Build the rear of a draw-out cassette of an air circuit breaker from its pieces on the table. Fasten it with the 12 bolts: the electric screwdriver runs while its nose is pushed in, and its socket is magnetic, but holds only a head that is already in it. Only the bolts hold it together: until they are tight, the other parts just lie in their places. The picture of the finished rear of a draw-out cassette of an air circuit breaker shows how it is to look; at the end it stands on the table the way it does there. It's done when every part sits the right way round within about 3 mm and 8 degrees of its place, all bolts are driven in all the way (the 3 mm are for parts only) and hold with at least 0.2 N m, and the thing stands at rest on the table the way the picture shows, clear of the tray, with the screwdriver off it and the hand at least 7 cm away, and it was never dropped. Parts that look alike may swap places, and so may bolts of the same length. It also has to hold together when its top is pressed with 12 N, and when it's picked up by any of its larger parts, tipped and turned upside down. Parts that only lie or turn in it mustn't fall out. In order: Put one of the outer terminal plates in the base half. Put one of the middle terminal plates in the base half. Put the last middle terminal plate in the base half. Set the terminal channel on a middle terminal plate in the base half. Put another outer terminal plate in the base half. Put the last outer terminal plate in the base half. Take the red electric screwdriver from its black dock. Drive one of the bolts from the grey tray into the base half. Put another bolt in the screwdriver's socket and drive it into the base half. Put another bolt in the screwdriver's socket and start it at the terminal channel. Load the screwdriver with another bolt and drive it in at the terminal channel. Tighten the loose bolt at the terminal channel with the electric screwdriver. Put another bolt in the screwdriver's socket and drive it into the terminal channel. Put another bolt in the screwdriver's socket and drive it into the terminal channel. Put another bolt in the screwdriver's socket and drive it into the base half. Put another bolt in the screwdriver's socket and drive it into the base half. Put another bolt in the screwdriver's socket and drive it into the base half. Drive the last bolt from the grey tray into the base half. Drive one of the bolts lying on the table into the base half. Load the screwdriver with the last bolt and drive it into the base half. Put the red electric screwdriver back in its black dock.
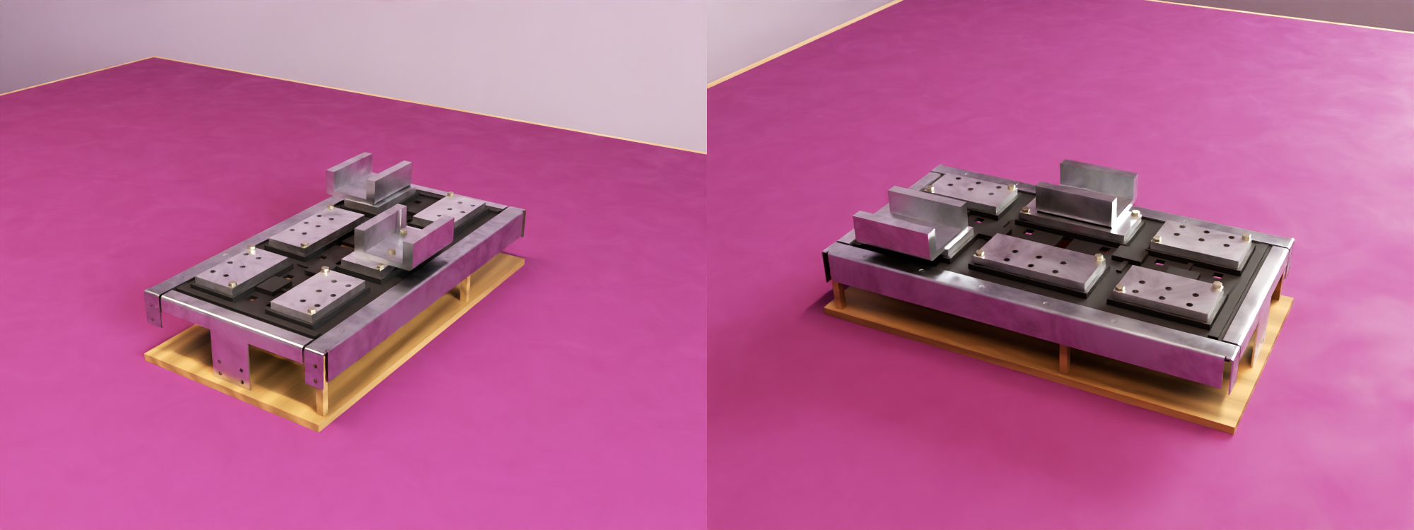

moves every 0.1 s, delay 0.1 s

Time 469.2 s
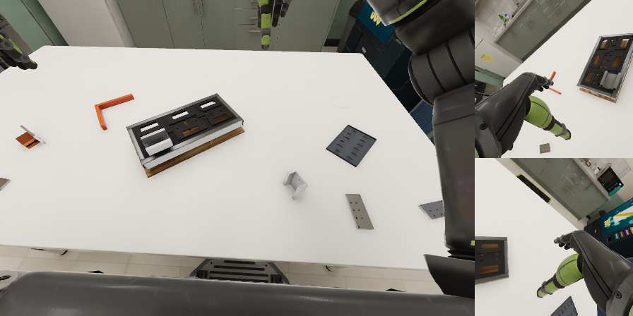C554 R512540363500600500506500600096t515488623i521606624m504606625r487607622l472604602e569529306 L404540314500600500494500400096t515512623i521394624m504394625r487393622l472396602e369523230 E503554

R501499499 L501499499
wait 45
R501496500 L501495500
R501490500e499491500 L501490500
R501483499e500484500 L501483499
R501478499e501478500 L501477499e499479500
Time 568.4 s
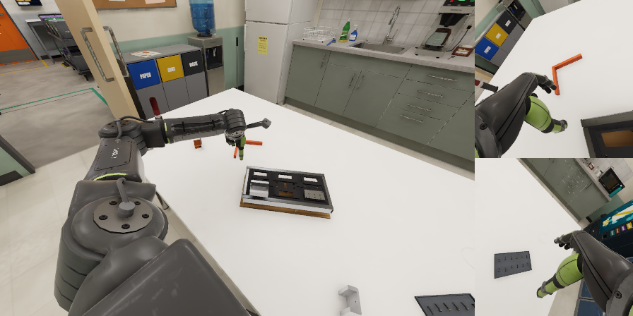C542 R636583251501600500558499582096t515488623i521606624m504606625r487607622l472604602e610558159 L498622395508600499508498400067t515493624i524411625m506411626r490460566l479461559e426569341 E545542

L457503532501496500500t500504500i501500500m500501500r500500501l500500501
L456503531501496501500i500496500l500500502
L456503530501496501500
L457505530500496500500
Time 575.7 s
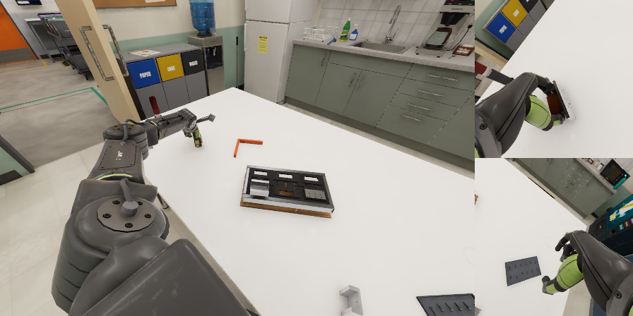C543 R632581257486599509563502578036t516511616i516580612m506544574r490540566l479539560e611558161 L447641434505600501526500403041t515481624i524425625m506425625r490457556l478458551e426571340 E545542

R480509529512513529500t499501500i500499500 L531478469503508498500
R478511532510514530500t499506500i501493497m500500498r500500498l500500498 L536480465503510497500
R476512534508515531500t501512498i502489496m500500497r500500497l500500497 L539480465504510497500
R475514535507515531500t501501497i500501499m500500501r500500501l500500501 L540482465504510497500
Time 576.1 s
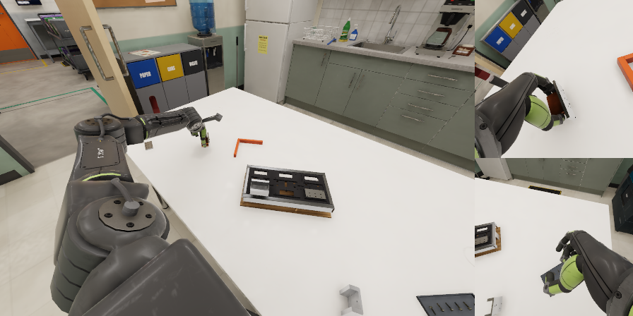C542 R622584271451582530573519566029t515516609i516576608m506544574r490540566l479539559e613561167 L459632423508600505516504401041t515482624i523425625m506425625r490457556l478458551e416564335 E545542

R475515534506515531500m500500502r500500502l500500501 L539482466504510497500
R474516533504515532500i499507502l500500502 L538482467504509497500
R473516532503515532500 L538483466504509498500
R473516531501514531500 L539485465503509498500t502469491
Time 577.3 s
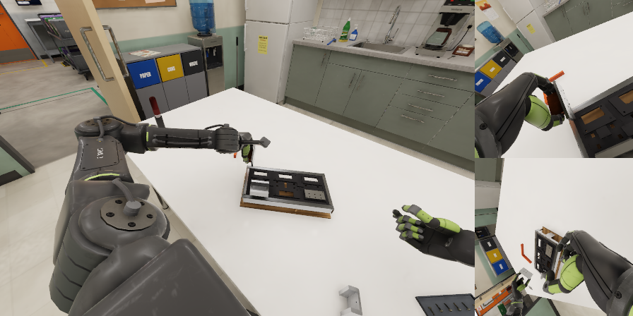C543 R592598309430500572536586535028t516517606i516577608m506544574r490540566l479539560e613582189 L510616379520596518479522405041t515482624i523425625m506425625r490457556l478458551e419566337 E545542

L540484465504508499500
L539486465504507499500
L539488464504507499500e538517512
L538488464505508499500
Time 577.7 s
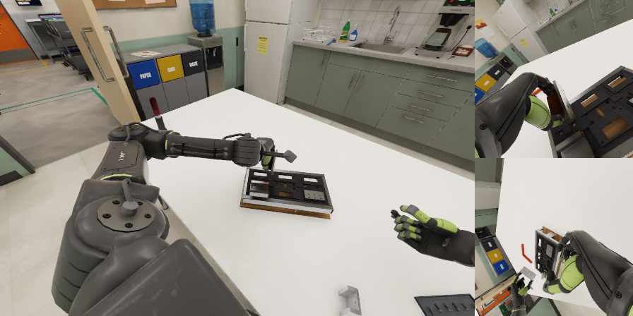C542 R592599310430500572536586535028t516517606i516577608m506544574r490540566l479539560e613582189 L526611364523595521469528409041t515482624i523426625m506425625r490457556l478458551e431574342 E545542

L538488465505508499500
L539488464505508499500m499516495e548513507
L541488464505508499500
L541487464505508499500
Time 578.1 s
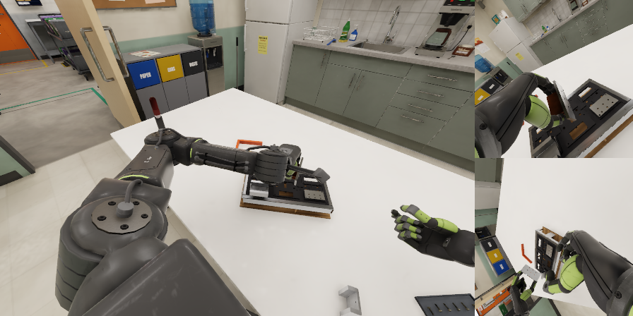C542 R592598310430500572536586535028t516517606i516577608m506544574r490540566l479539560e613582189 L543606349527593525460535415041t515482624i523426625m506425625r490457556l478458551e450580345 E545542

L541487465505508500500e552505497
L542488466506509500500
L542489466507509499500
L541490467507509499500e547498490
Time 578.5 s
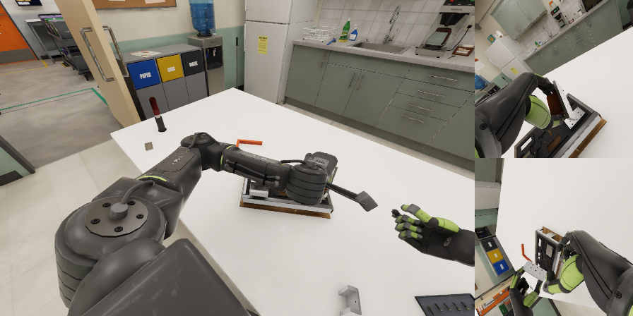C542 R592598310430500572536586535028t516517606i516577608m506544574r490540566l479539560e613582189 L562601334530591529450541424041t515482624i523426625m506425625r490457556l478458551e472583344 E545542

L539490469506509500500
L535492472505508500500
L527495477504506500500
L517496484503504499500
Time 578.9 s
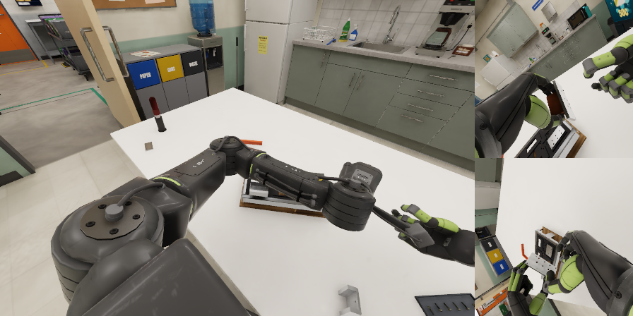C542 R591598310430500572536586535028t516517606i516577608m506544574r490540566l479539560e613582190 L579598321534588534440548435041t515482624i523426625m506425625r490457556l478458551e491582339 E545542

L508497492
L503498497
L500498499e502496500
L499498499500501500500
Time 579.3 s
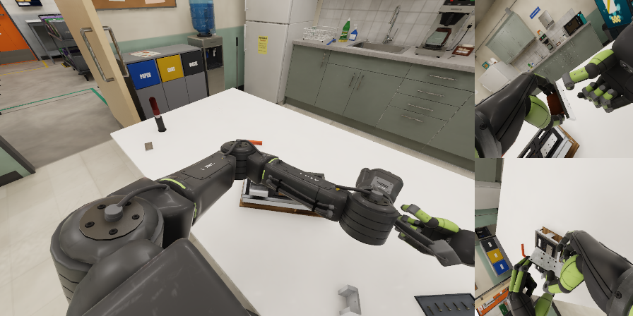C542 R591598310430500572536586535028t516517606i516577608m506544574r490540566l479539560e613582190 L584598317536587535439550439041t515482624i523426625m506425625r490457556l478458551e496582337 E545542

hold
hold
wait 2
E493500
E471500
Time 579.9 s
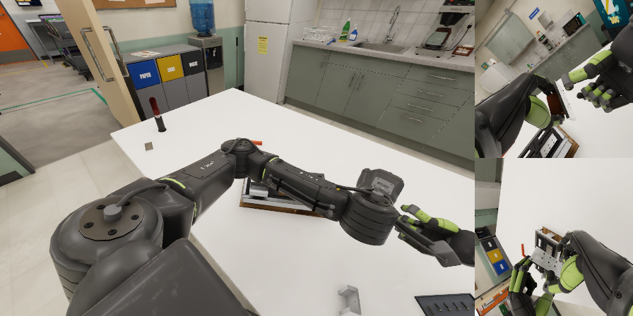C542 R591598310430500572536586535028t516517606i516577608m506544574r490540566l479539560e613582190 L584598317536587535438550439041t515482624i523426625m506425625r490457556l478458551e496582337 E545542

E439500
E407500
E384500
E377500
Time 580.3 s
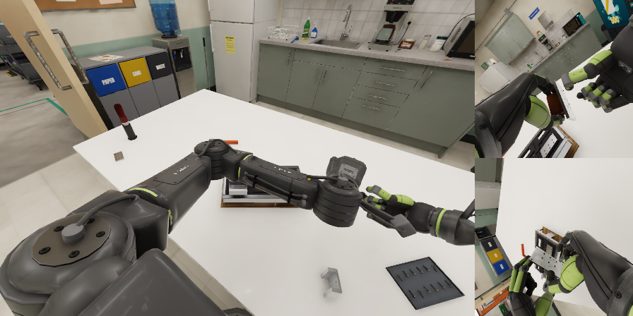C542 R573598327417500556528586542028t516517606i516577608m506544574r490540566l479539560e618582214 L564598333528587541452550428041t515482624i523426625m506425625r490457556l478458551e474582335 E533542

E387500
E414500
hold
hold
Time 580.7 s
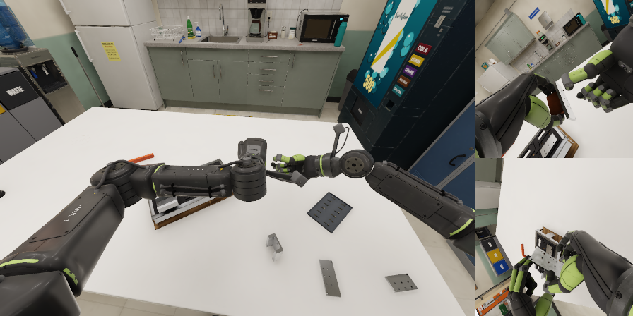C543 R517598352401500510505586550028t516517606i516577608m506544574r490540566l479539560e610582273 L507598353505587549491550414041t515482624i523426625m506425625r490457556l478458551e427582312 E505542

hold
hold
hold
Li500515497
hold
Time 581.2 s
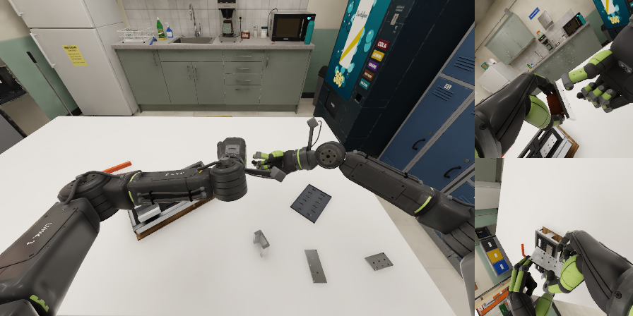C543 R507598353400500503501586551028t516517606i516577608m506544574r490540566l479539560e607582282 L497598353501587550498550413041t515482624i523426625m506425625r490457556l478458551e420582306 E501542

hold
hold
hold
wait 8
R496499499499499501500 Lt504469491
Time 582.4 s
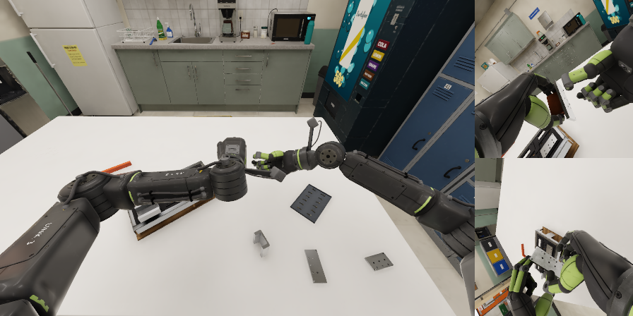C543 R507598353400500503501586550028t516517606i516577608m506544574r490540566l479539560e607582282 L497598353501587550498550413041t515482624i524426625m506425625r490457556l478458551e420582306 E501542

R493499499499498503500
R489499499499498504500
R488499499498498503500 Li498515496
R488499498499499502500 Lm500515495
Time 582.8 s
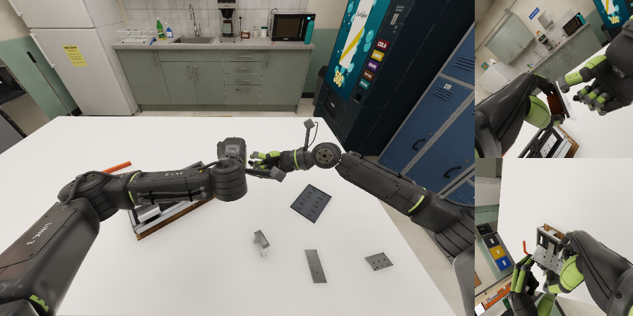C543 R504598353400495500496587549028t516517606i516577608m506544574r490540566l479539560e605583283 L497598353501587550498550413041t516482624i524426625m506425625r490457556l478458551e420582306 E501542

R490499499500499501500
R492499499 Lt502469491
R495498499500500500500
Li499515497
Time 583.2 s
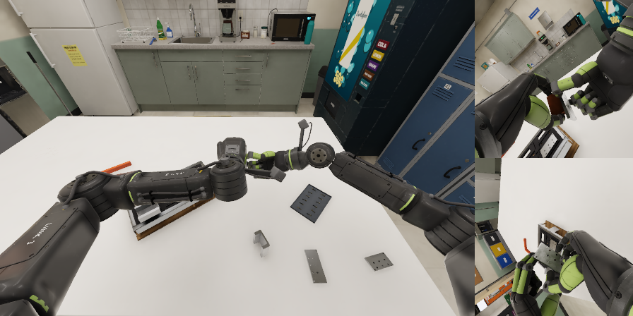C543 R501598353400494499494587548028t516517606i516577608m506544574r490540566l479539560e602585285 L497598353501587550498550413041t516482624i523426625m507426625r490457556l478458551e420582306 E501542

hold
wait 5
R499499499
R498499499t500502500i500496500
Rt500503499i500496499m500500499r500500499
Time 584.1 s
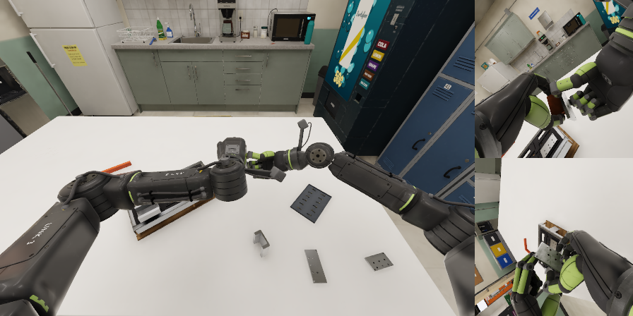C543 R500598353400494499494588548028t516517606i516577608m506544574r490540566l479539560e602584285 L497598353501587550498550413041t515482624i524426625m507426625r490457556l478458551e420582306 E501542

Rt500510498i501490497m500500497r500500497l500500498
Rt501517495i502485494l501500497
Rt501516496i502486495m500500497r500500497
Rt501510498i501490497m500500497r500500497l501501497
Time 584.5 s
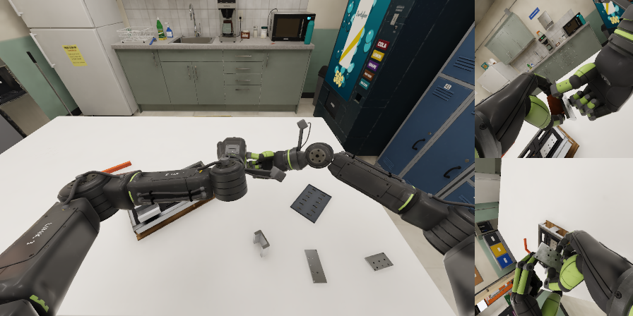C543 R500598353400494499494588548018t516524605i517570606m506544572r490540564l479539558e602585285 L497598353501587550498550413041t515482624i524426625m507426625r490457556l478458551e420581306 E501542

Rt501506499i501493498m500500497
Rt502512497i502487496m500500497r500500497l500500498
Rt502515495i503485494m500500497r500500497l500500498
Rt502516494i503484493m500500497l500500498
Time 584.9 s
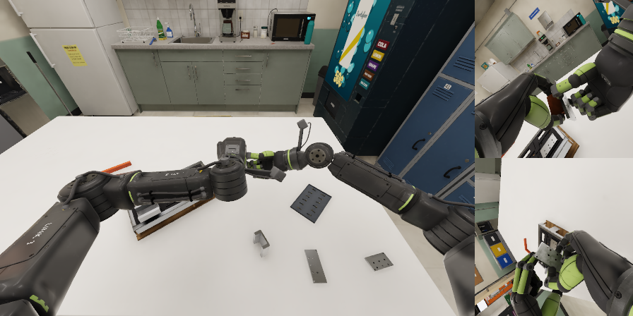C543 R500598353400494499494588548017t517525606i517570606m506544569r491540561l479540555e602585285 L497598353501587550498550413041t515482624i524426625m507426625r490457556l478458551e420581306 E501542

Rt502519493i503482492m500500497r499501497l500501498
Rm500500497l500501498
Rm500500497
Rm500501498r500501499l500501498
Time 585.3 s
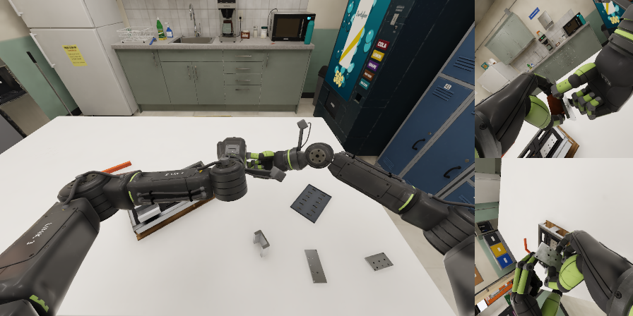C543 R500598353400494499494588548016t517526606i517570606m506544565r490541558l479541553e602585285 L497598353501587550498550413041t515482624i524426625m507426625r490457556l478458551e420582306 E501542

hold
Rr500501499
Rr500501499 L499499498t502478495i499511498m499511497
Lt500493499i500503499m500503499
Rr500501499 Lt500501500i500499500m500499500
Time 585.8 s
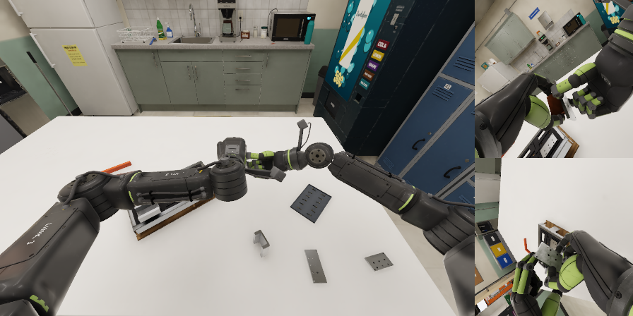C543 R500598353400494499494588548017t516526606i517570606m506545563r490542556l478542551e602585285 L497598353501587550498550413041t515482624i524426625m507425625r490457556l478458551e420582306 E501542

Lt500503500i500497500m500497500
Lt500506500i500495500m500495500
Lt500513500i500486500m500485500r500500503l500501501
Lt499513499i500489500m500490500r500502506l500502505
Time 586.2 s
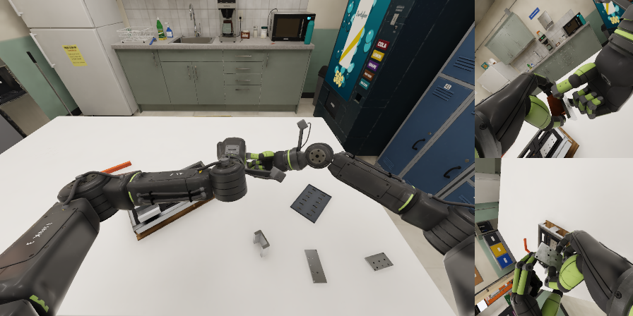C543 R500598353400494499494588548017t516526606i517570606m506545563r490543556l478542551e602585285 L497598353501587550498550413048t516486624i524423625m507422625r490457556l478458551e420582306 E501542

Lt499506500i500493500r500504506l500501504
Lt499500500r500502506l501501506
Lt500497500r500500503
Lr500499503l501501504
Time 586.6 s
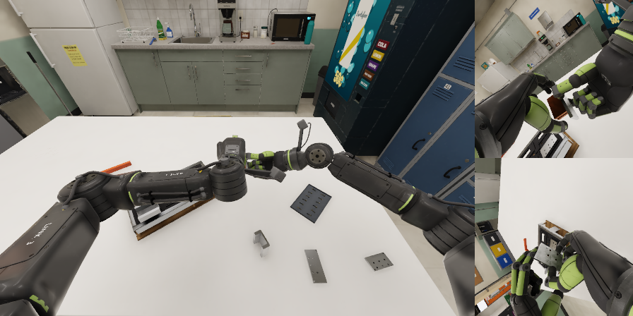C543 R500598353400494499494588548017t516526606i517570606m506545563r490543556l478542551e602585285 L497598353501587550498550413069t515496624i524412625m507412625r490460562l478460555e420582306 E501542

Lr500500502l500500502
hold
hold
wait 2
B500502500
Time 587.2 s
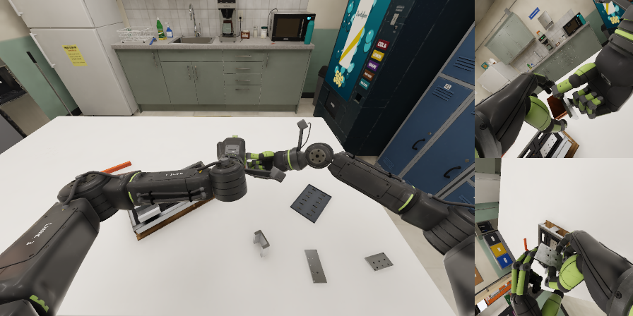C543 R500598353400494499494588548017t516526606i517570606m506545563r490543556l478542551e602585285 L497598353501587550498550413066t515494624i524412625m507412625r490459566l479461559e420582306 E501542

B500508500
B500519500
B500532500
B500543500
